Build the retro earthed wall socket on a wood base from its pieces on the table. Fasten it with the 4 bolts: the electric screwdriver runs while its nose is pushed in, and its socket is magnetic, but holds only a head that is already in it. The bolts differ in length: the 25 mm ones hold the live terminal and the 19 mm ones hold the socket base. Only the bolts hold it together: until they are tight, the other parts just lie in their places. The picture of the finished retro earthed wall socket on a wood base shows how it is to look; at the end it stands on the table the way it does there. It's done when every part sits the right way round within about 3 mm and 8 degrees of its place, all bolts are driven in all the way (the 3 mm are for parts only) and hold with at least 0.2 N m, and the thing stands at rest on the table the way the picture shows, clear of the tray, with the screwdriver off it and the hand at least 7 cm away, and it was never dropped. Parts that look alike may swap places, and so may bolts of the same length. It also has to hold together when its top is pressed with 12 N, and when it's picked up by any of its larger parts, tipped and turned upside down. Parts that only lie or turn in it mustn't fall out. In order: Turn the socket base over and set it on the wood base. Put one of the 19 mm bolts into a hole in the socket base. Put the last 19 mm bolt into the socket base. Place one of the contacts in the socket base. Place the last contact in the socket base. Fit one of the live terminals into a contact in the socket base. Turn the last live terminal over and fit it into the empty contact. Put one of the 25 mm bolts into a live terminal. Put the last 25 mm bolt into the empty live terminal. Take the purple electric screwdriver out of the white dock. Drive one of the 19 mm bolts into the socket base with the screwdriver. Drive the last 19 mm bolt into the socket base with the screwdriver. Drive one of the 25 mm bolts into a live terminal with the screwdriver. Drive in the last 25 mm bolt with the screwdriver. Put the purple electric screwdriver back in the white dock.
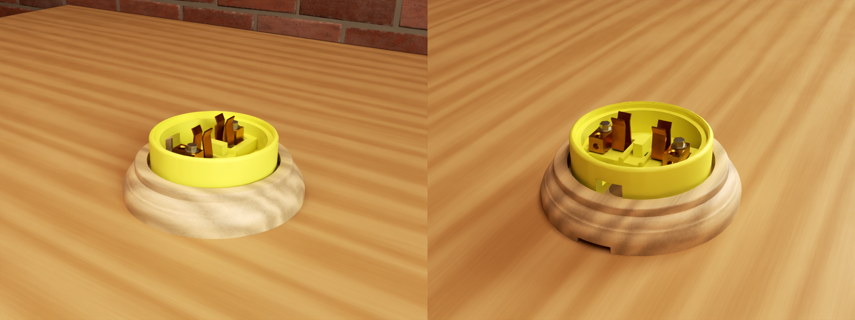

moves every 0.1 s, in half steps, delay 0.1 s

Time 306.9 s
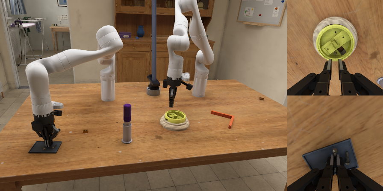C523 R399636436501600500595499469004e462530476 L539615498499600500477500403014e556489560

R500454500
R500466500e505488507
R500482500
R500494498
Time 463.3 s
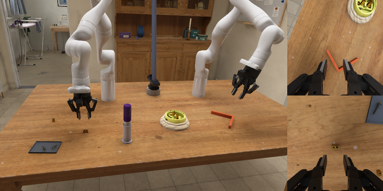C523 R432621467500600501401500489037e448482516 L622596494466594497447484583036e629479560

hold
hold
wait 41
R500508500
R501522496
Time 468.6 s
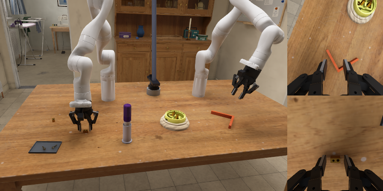C523 R432637465499600501401499490035e448491504 L622596494466594497447484583036e629479560

R498508498
hold
hold
hold
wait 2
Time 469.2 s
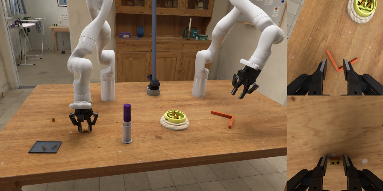C523 R432638465499600500401499489035e448491503 L622596494466594497447484583036e629479560

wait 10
R500500500500500500465
hold
hold
hold
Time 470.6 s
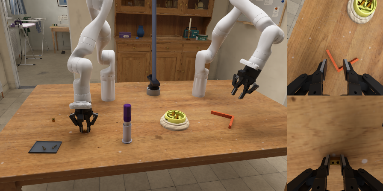C523 R432638465499600500401499489023e448491503 L622596494466594497447484583036e629479560

R500494502
R500482502
R498468500
R498456500
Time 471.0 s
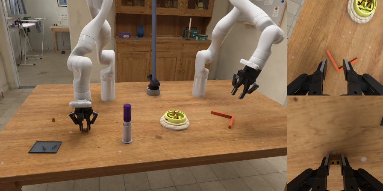C523 R432635465499600500401499489023e448489505 L622596494466594497447484583036e629479560

R500456502
R500464500
R500480500
hold
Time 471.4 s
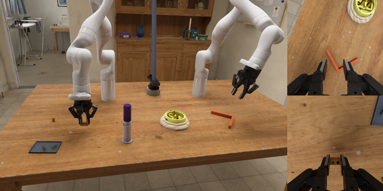C523 R432627465499600500401499489023e449485510 L622596494466594497447484583036e629479560

R500498500
hold
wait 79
R508490502
R519476506500498500500
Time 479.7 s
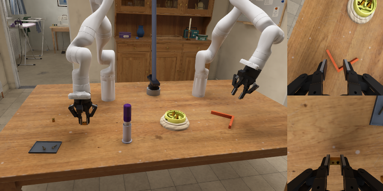C523 R432627465499600501401499490023e449485511 L622596494466594497447484583036e629479560

R535454509
R546438513500496500500
R560430516500494500500
R569434520502494500500
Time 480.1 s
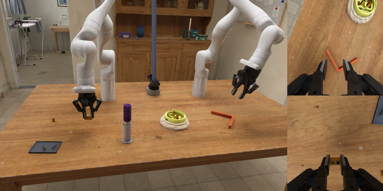C523 R440616467500600500401500487023e454479522 L622596494466594497447484583036e629479560

R581442524502492500500
R588446528500492500500
R596452529500492500500
R598458530502492502500
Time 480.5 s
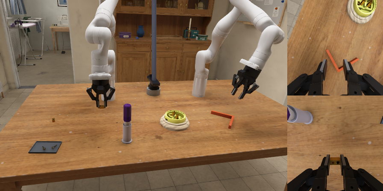C523 R457604473500600500402500482023e458474535 L622596494466594497447484583036e629479560

R600464532502492500500
R601470535500492500500
R601474534500492500500
R602478533500492500500
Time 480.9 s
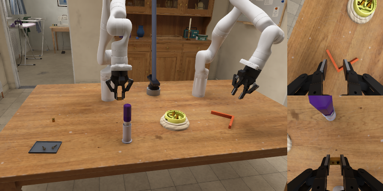C523 R478597480499600500403499476023e462472543 L622596494466594497447484583036e629479560

R600482532500492500500
R602490533502490500500
R602500531502490500500e542510502
R602508531500490500500
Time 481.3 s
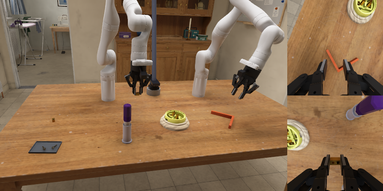C523 R499594487499600500405499470023e468473545 L622596494466594497447484583036e629479560

R600516532500492500500
R600522532500492498500
R598530532500492498500
R596536531500492500500
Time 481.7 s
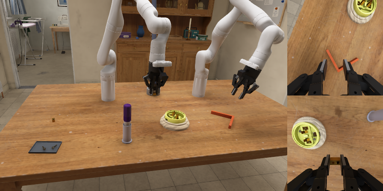C523 R520597493499600500407499465023e479476544 L622596494466594497447484583036e629479560

R590548528500492500500
R582560527500492498500
R561570520
R542576515498496498500
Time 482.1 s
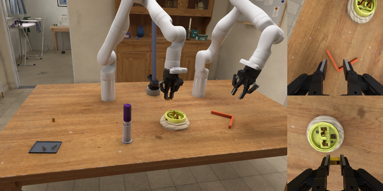C523 R539608499498600500409499459023e493484541 L622596494466594497447484583036e629479560

R521570508
R507550504
R500526498
R498510498
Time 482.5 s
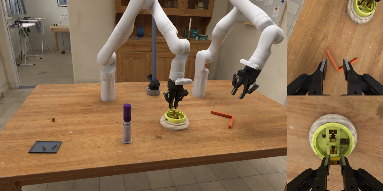C523 R543621501499600500409499458023e499488538 L622596494466594497447484583036e629479560

hold
hold
hold
hold
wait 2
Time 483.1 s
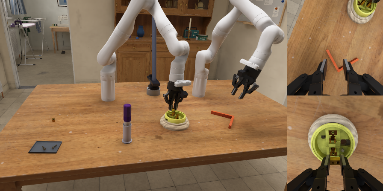C523 R543621501499600500409499458023e499488538 L622596494466594497447484583036e629479560

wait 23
R502504500
R504510501
R504512503
R502510502
R500510500
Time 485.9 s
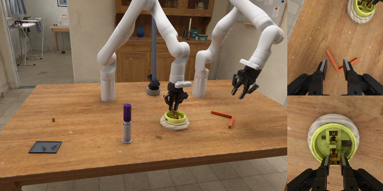C523 R543624501499600500409499458023e500489537 L622596494466594497447484583036e629479560

R498512500
R500512500
R500510500
R500510500
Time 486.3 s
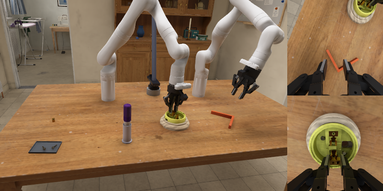C523 R543626501499600500409499458023e501490537 L622596494466594497447484583036e629479560

R502508500
R502510500
R502508500
R500506500
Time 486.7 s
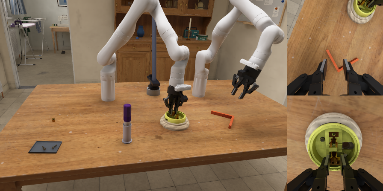C523 R543628501499600500409499458023e502491536 L622596494466594497447484583036e629479560

R500504500
hold
R500502500
R500502500
R498504500
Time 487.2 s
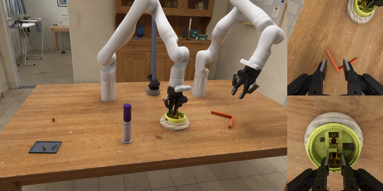C523 R543629501499600500409499458023e502492536 L622596494466594497447484583036e629479560

hold
hold
hold
hold
hold
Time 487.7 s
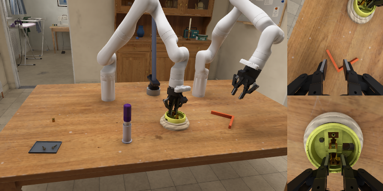C523 R543629501499600500409499458023e502492536 L622596494466594497447484583036e629479560

hold
R500500500500500500514
R500500500500500500504
hold
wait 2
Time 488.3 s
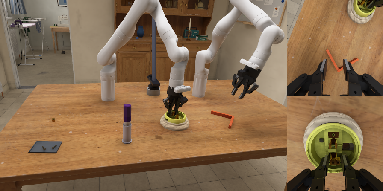C523 R543629501499600500409499458026e502492536 L622596494466594497447484583036e629479560

R500498500
hold
R500496500
R500496500
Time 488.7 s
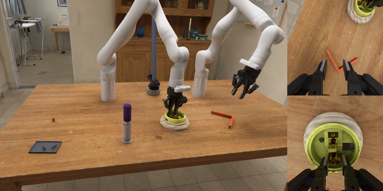C523 R543629501499600500409499458027e502491536 L622596494466594497447484583036e629479560

R500492500
R502486500
R502480500
R500474500
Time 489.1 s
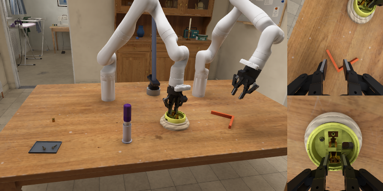C523 R543627501499600500409499459027e501490537 L622596494466594497447484583036e629479560

R498466500
R500460498
R500462500
R500470500
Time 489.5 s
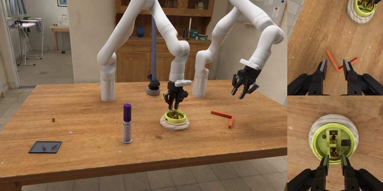C523 R543619501500600499409499458027e497487539 L622596494466594497447484583036e629479560

R500482500
hold
hold
hold
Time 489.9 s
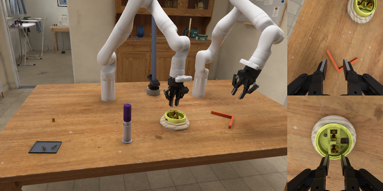C523 R543616501499600500409499458027e496486539 L622596494466594497447484583036e629479560

R500500500
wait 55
R496500499
R484498497500504500500
R467494491500508500504e487490505
R442490484500514500500
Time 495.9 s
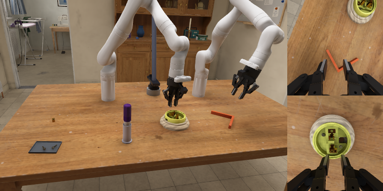C523 R540616500499600500408499461027e495485540 L622596494466594497447484583036e629479560

R420488480500518500500
R405484475500520500500
R400482478500522500505
R398484480500524500505
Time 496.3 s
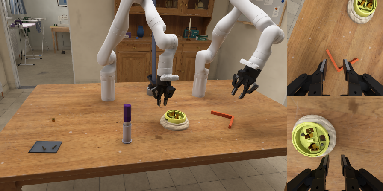C523 R519612495499600500403499477031e485480540 L622596494466594496447484583036e630479560

R396488481500524500497
R396490481500524500500
R395488483500526500500
R395488483500528500500
